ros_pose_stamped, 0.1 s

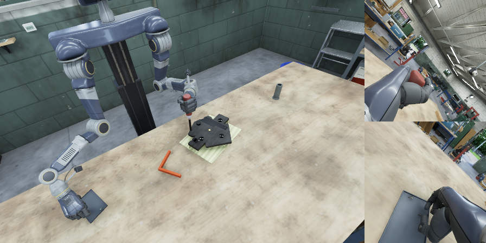R 463 -463 22, 1 5 -100, 97 22 2, 4, tips 18 33 106, 18 60 108, 6 43 74, -10 40 66, -21 39 59. L 445 89 351, 25 -96 9, -96 -26 -12, 0, tips 36 -63 103, 19 -35 73, 5 -34 73, -9 -30 69, -20 -28 67. Base. Camera 1006 -148 829, -67 30 -68, 50 86 -12
right_pose: {position: {x: 0.4630, y: -0.4627, z: 0.0222}, orientation: {x: -0.623, y: -0.782, z: -0.022, w: 0.010}}
right_gripper: {position: 0.0037}
right_thumb: {thumb_x: 0.0177, thumb_y: 0.0331, thumb_z: 0.1064}
right_index: {index_x: 0.0183, index_y: 0.0602, index_z: 0.1077}
right_middle: {middle_x: 0.0061, middle_y: 0.0433, middle_z: 0.0739}
right_ring: {ring_x: -0.0099, ring_y: 0.0402, ring_z: 0.0658}
right_little: {little_x: -0.0214, little_y: 0.0395, little_z: 0.0592}
left_pose: {position: {x: 0.4451, y: 0.0892, z: 0.3511}, orientation: {x: 0.509, y: -0.445, z: 0.611, w: 0.413}}
left_gripper: {position: 0.0000}
left_thumb: {thumb_x: 0.0359, thumb_y: -0.0634, thumb_z: 0.1032}
left_index: {index_x: 0.0194, index_y: -0.0351, index_z: 0.0732}
left_middle: {middle_x: 0.0055, middle_y: -0.0339, middle_z: 0.0728}
left_ring: {ring_x: -0.0089, ring_y: -0.0296, ring_z: 0.0694}
left_little: {little_x: -0.0197, little_y: -0.0282, little_z: 0.0670}
base: {forward: 0.0000, left: 0.0000, turn_left: 0.000}

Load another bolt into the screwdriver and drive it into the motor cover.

right_pose: {position: {x: 0.4623, y: -0.4624, z: 0.0229}, orientation: {x: -0.677, y: -0.735, z: -0.034, w: 0.004}}
right_gripper: {position: 0.0042}
right_thumb: {thumb_x: 0.0177, thumb_y: 0.0323, thumb_z: 0.1065}
right_index: {index_x: 0.0183, index_y: 0.0606, index_z: 0.1077}
right_middle: {middle_x: 0.0066, middle_y: 0.0432, middle_z: 0.0738}
right_ring: {ring_x: -0.0099, ring_y: 0.0405, ring_z: 0.0655}
right_little: {little_x: -0.0213, little_y: 0.0395, little_z: 0.0593}
left_pose: {position: {x: 0.4448, y: 0.0892, z: 0.3515}, orientation: {x: 0.510, y: -0.446, z: 0.609, w: 0.411}}
left_thumb: {thumb_x: 0.0336, thumb_y: -0.0743, thumb_z: 0.0962}
left_index: {index_x: 0.0197, index_y: -0.0421, index_z: 0.0522}
left_middle: {middle_x: 0.0055, middle_y: -0.0429, middle_z: 0.0508}
left_ring: {ring_x: -0.0100, ring_y: -0.0417, ring_z: 0.0456}
left_little: {little_x: -0.0216, little_y: -0.0391, little_z: 0.0479}
base: {forward: 0.0000, left: -0.0001, turn_left: 0.000}
